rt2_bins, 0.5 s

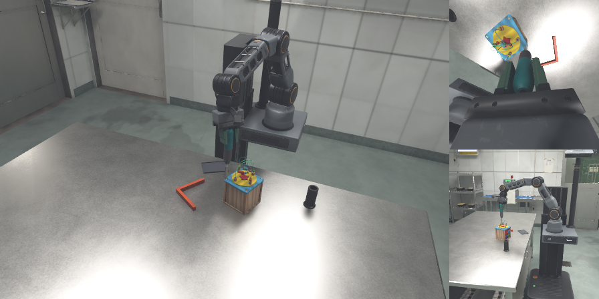R -24 -518 292, 15 -15 -98, -68 -74 1, 30. Base. Camera 270 -1441 872, -27 80 -54, 94 35 5

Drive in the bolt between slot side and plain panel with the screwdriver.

0 129 128 128 128 128 128 255 128 128 128
